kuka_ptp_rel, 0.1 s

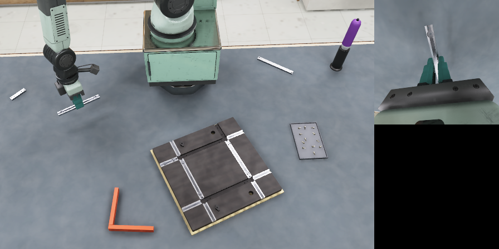R joints 68 45 5 125 -15 10 11, 174 -366 75, 2 1 -100, 87 48 2, 13. Camera 1001 -31 1071, -58 3 -81, 5 100 0

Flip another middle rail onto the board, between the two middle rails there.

PTP_REL {A1 -3.13, A2 -0.25, A3 0.17, A4 0.17, A5 1.53, A6 0.09, A7 2.05}
GRIP(0.0)
